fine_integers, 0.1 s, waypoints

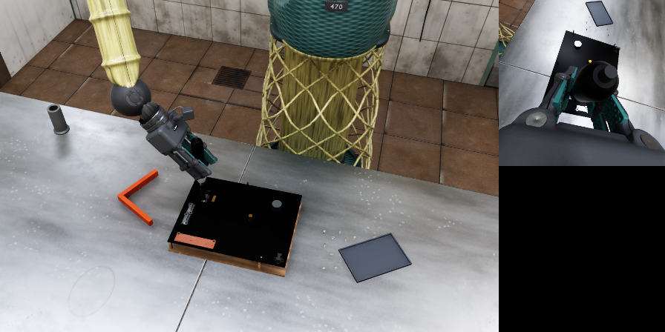R 652 -292 941, 9 64 -76, 99 -14 0, 29. Base. Camera 1410 -82 1762, -68 -9 -73, -13 99 0
65202,-29213,94051,-19574,-16923,-7153,2909,0,0,0

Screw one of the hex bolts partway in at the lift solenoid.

65130,-29282,94011,-19704,-16836,-7189,0,6,-1,5
